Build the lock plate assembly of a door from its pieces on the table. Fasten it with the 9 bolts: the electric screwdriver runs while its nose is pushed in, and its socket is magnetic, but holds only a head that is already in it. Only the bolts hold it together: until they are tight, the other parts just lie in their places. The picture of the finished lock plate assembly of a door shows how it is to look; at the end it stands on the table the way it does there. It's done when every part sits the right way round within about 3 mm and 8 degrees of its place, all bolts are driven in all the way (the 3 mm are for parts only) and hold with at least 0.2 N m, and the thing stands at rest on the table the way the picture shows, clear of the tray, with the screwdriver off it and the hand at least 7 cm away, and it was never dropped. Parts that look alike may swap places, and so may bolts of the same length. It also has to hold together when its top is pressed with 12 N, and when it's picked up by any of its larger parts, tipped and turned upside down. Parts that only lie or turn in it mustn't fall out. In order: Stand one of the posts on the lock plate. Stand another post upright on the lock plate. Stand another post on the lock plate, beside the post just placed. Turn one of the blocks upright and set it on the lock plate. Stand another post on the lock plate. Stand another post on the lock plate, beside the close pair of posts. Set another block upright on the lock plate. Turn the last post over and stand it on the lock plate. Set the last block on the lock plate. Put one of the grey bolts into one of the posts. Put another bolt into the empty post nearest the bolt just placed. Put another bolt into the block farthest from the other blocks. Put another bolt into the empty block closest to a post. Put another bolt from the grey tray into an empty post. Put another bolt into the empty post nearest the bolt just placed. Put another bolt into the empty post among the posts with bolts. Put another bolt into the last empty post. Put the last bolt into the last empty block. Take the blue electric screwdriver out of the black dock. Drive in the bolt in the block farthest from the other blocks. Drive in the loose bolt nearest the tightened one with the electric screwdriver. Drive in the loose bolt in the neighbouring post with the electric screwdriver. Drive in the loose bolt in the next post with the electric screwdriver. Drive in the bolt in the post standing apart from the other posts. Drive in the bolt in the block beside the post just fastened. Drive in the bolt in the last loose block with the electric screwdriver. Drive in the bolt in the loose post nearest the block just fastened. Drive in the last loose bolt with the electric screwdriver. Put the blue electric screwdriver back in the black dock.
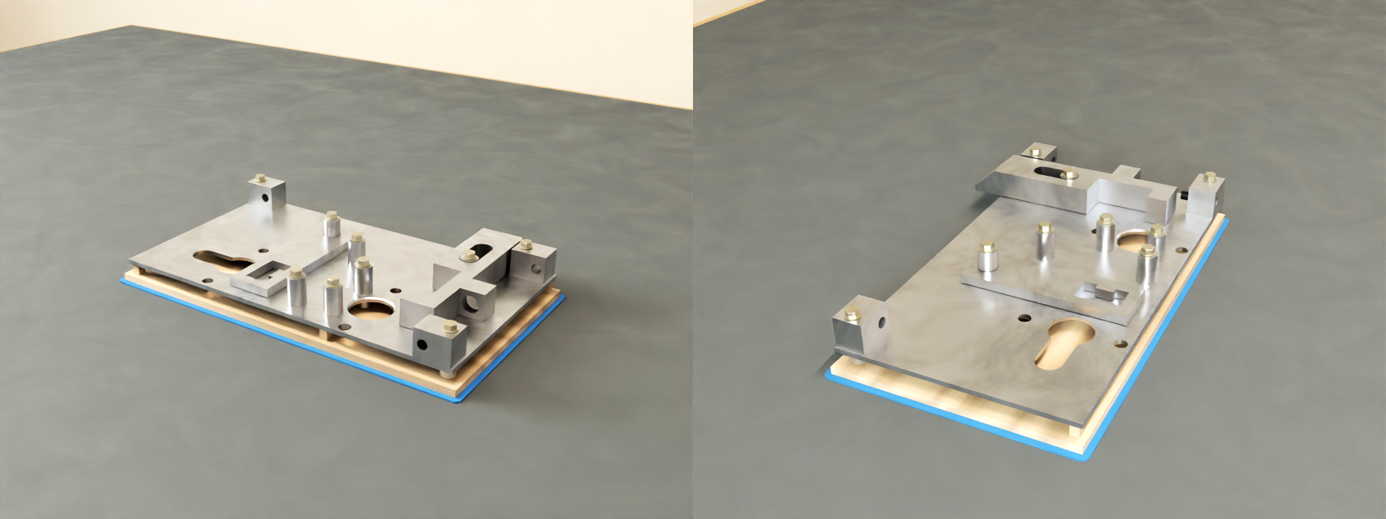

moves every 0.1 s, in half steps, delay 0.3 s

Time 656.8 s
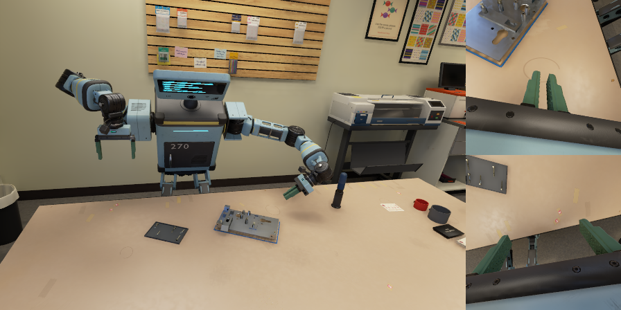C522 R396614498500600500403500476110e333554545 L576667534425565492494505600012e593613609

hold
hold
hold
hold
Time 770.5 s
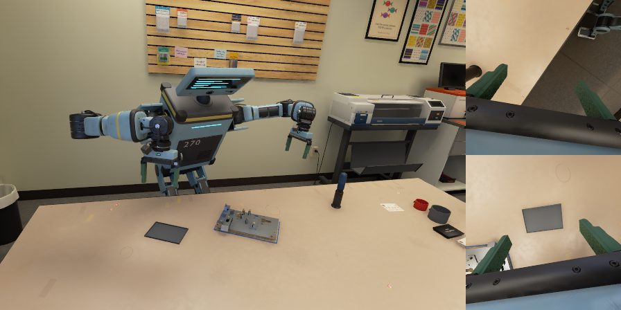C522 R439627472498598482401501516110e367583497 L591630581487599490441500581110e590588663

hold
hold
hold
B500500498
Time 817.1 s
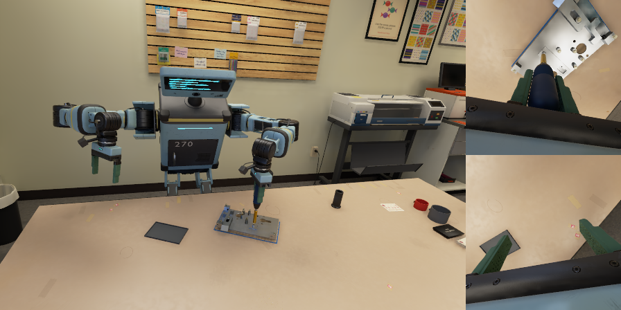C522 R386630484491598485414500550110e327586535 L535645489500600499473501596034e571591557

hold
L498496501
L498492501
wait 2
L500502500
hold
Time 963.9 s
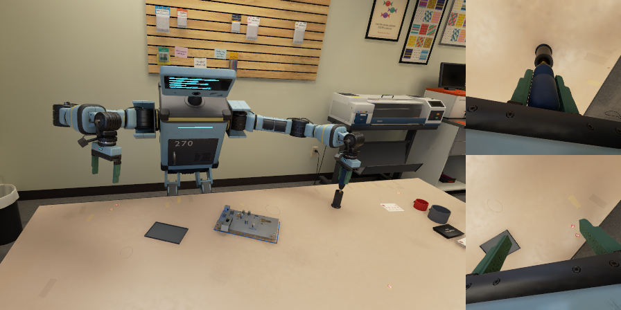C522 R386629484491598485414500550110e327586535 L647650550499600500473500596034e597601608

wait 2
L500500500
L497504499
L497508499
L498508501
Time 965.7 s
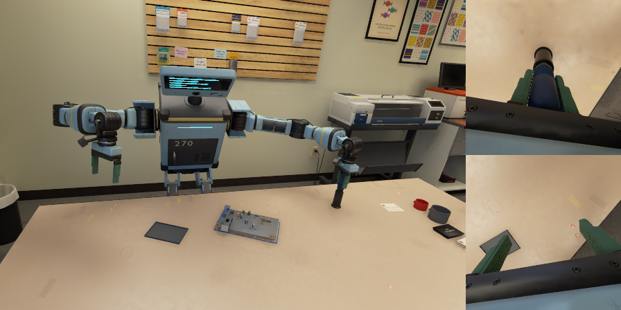C522 R386630484491598485414500550110e327586535 L646655549499600500473500596034e597603609

hold
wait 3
L501500502500500500522
hold
hold
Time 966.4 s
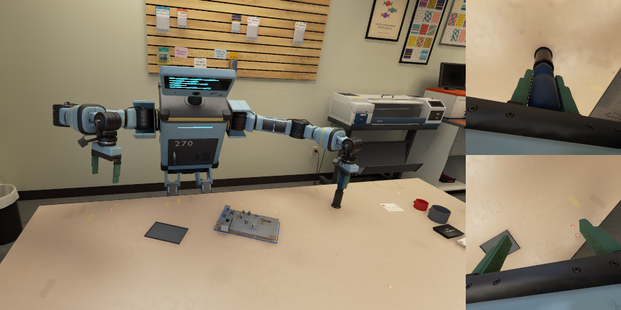C522 R386630484491598485414500550110e327586535 L646655549499600500473500596034e597603609

hold
hold
hold
hold
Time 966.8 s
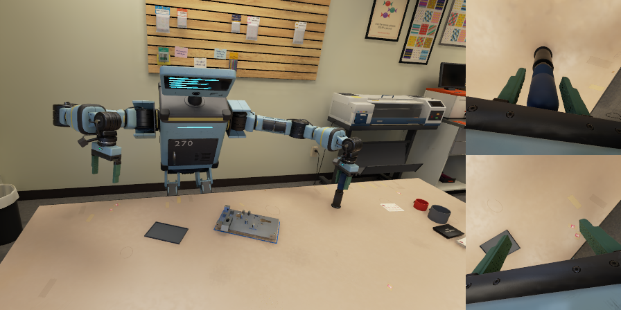C522 R386630484491598485414500550110e327586535 L646655550499600500473500596056e597603609

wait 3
L500494500
L500484500
L502468499
L502454499
L501440497
L503430497
L504432499
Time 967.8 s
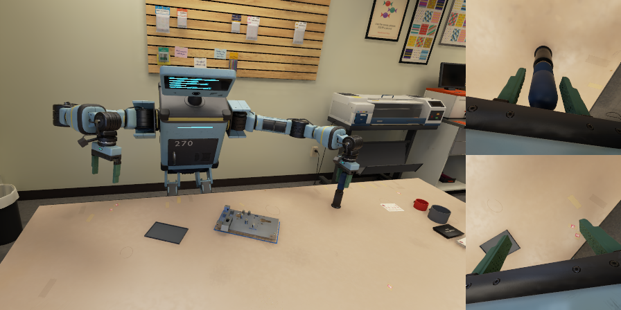C522 R386630484491598485414500550110e327586535 L646652550499600500473500596056e597602609

L500442500
L498456501
L498468501
L498482501
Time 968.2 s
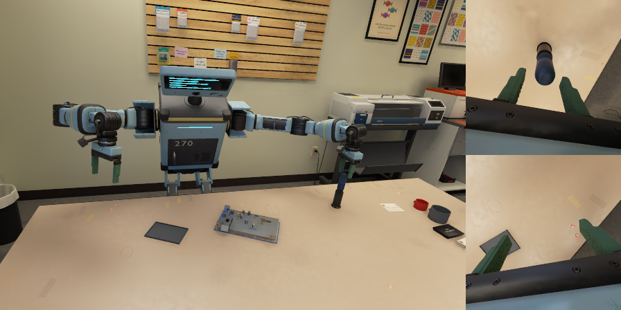C522 R386630484491598485414500550110e327586535 L647638549499600499473500596056e597598606

hold
hold
hold
hold
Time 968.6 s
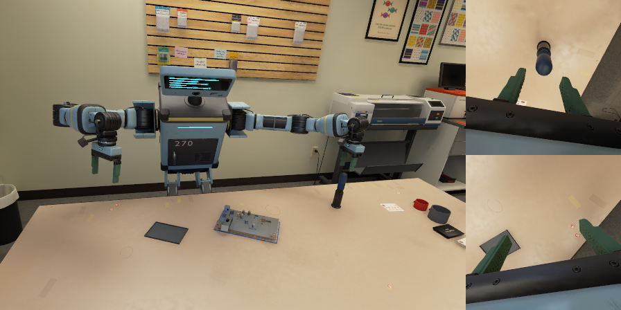C522 R386630484491598485414500550110e327586535 L646630549499600500473500596056e597596605

hold
hold
hold
hold
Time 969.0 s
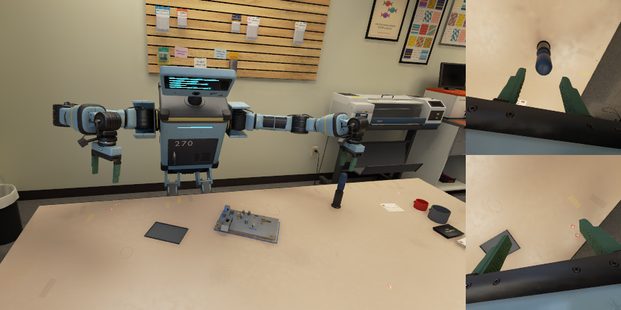C522 R386630484491598485414500550110e327586535 L646630549499600500473500596056e597596605

hold
hold
hold
hold
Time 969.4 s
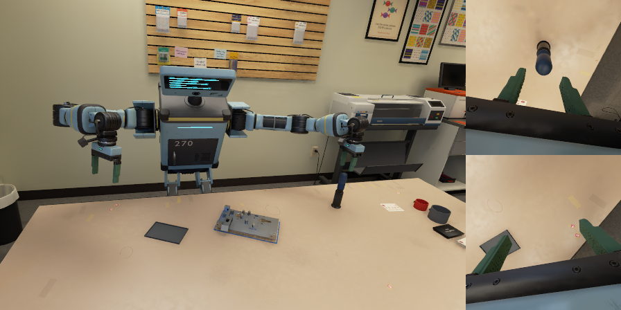C522 R386630484491598485414500550110e327586535 L646630549499600500473500596056e597596605

done
